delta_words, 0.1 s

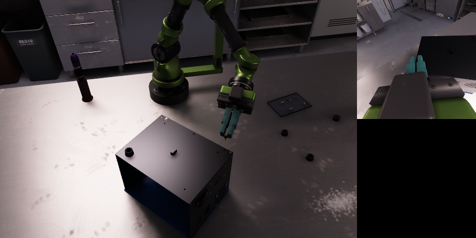R 104 581 558, -34 39 -86, -93 0 38, 8. Camera 1587, -3 69 72, 100 4 0

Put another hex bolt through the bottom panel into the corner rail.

R left 4 down 9 near 4 tipnear 1 tipleft 1 close 8
